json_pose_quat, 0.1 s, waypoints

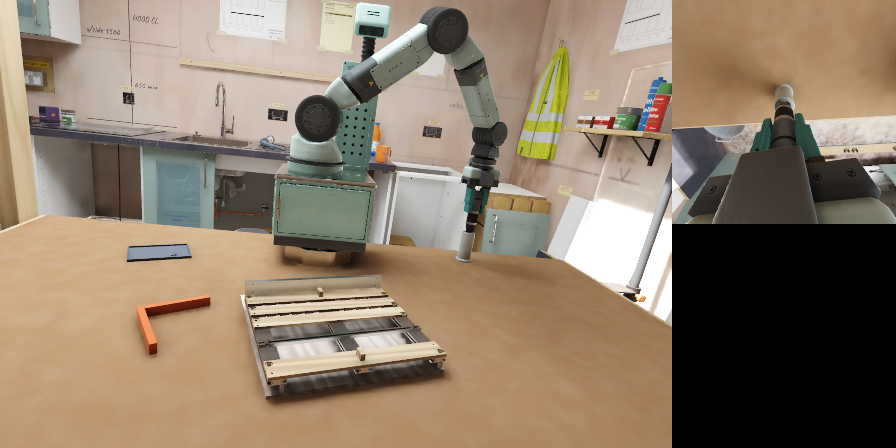R -60 460 927, 1 0 -100, 12 -99 0, 31. Camera 1062 -43 1160, -96 8 -27, 5 99 11
{"arm": {"position": [-0.060, 0.460, 0.927], "rotation": [0.002, -0.998, -0.061, -0.004], "gripper": 0.031}}

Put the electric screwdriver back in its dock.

{"arm": {"position": [-0.060, 0.460, 0.926], "rotation": [-0.004, -0.998, -0.066, -0.002], "gripper": 0.000}}
